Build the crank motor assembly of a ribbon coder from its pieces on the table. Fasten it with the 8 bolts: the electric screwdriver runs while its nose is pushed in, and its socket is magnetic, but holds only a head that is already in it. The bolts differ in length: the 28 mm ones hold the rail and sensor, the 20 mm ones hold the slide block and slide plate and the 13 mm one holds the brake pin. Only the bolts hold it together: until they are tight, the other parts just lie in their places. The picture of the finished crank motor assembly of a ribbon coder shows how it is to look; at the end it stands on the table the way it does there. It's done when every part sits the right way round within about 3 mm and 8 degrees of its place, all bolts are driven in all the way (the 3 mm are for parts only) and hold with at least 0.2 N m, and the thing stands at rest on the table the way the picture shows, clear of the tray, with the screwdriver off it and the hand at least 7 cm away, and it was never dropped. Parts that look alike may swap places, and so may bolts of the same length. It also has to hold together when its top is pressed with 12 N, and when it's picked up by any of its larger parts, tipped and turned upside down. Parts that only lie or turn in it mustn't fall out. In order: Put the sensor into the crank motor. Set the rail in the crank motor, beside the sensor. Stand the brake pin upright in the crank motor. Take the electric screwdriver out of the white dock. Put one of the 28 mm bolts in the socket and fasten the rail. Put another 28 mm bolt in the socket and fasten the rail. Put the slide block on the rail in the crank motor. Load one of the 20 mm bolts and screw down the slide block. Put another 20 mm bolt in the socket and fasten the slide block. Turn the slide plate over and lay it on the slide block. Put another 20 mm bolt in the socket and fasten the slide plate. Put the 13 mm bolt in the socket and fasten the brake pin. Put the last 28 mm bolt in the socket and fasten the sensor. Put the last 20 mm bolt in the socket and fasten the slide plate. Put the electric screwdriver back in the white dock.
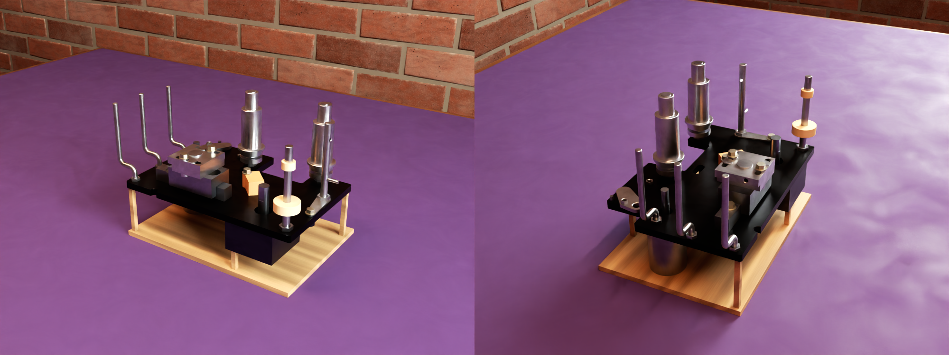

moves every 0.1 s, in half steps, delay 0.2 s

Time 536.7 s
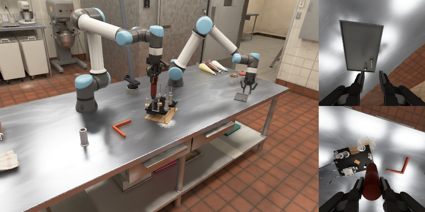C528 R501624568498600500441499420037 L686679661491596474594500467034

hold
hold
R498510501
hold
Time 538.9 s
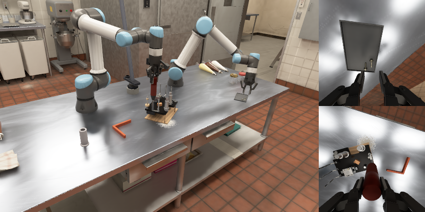C528 R501625568498600500441499420037 L686679661491596474594500467034

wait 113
R498508501 L499504498498500501477
R498492501 L498518494
R501476502 L494532492
R499464503 L496538491
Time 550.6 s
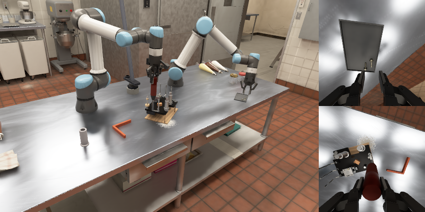C528 R501624568498600500441499420037 L686679661490596474594500467020

R498456501 L497534493
R499468498 L498522496
R499484498 L497512499
R500490500 L500508500
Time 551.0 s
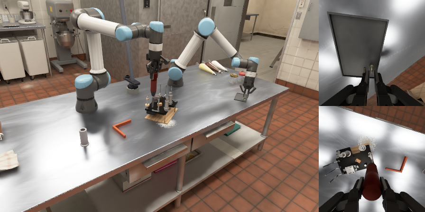C528 R501617568498600500441499420037 L685687659490596474594501467011

R500490500 L500506500
R500492500 L500504500
R500494500
hold
